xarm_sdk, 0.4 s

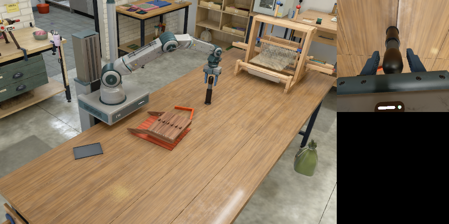R 422 544 923, 1 -5 -100, 99 14 0, 56. Base. Camera 1275 -1059 1863, -50 67 -55, 78 62 4
arm.set_servo_cartesian([421.7, 544.1, 922.7, 179.8, 2.7, 98.2])
arm.set_gripper_position(434)
base.move(0.0, 0.0, 0.0)

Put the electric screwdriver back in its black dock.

arm.set_servo_cartesian([421.9, 544.2, 976.9, 179.8, 2.7, 98.2])
base.move(-0.1, 0.0, 0.0)
